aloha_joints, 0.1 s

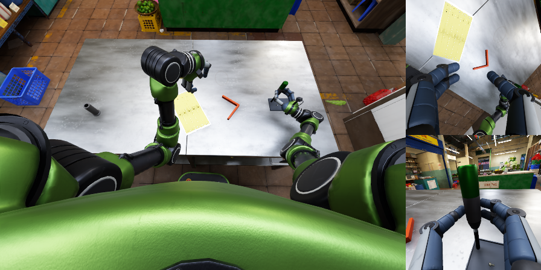R joints 42 29 42 86 -102 -19, 660 -425 883, 93 36 0, 36 -93 0, 23, tips 0 -21 145, 12 19 146, -12 19 146. L joints -20 19 143 16 -102 164, 491 42 1129, 35 -13 -93, 65 -68 34, 50, tips 0 34 145, 12 -33 146, -12 -33 146. Torso joints 597. Base. Camera 90 1 1576, 36 2 -93, 6 -100 0
[-0.343, 0.338, 2.494, 0.280, -1.785, 2.864, 0.39, 0.000, 0.034, 0.145, 0.012, -0.033, 0.146, -0.012, -0.033, 0.146, 0.725, 0.510, 0.736, 1.496, -1.785, -0.338, 0.18, 0.000, -0.021, 0.145, 0.012, 0.019, 0.146, -0.012, 0.019, 0.146, 0.597, 0.000, 0.000, 0.000]

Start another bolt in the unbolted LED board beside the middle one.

[-0.343, 0.338, 2.494, 0.280, -1.786, 2.864, 0.40, 0.000, 0.034, 0.145, 0.012, -0.033, 0.146, -0.012, -0.032, 0.147, 0.721, 0.502, 0.751, 1.501, -1.781, -0.330, 0.06, 0.000, 0.000, 0.136, 0.012, 0.003, 0.140, -0.012, 0.003, 0.140, 0.597, 0.000, 0.000, 0.000]
